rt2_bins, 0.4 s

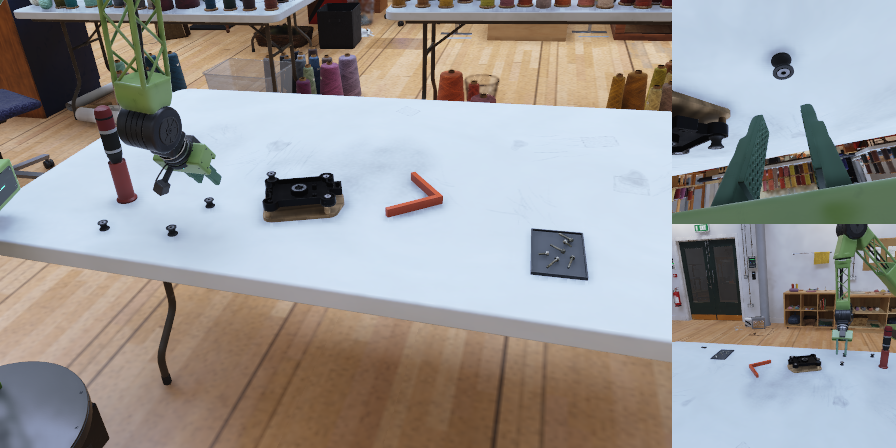R 630 188 64, 23 59 -78, -94 35 -1, 34. Base. Camera 946 -993 653, -3 85 -52, 100 0 -7

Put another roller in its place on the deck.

0 122 127 105 127 130 135 172 128 128 128
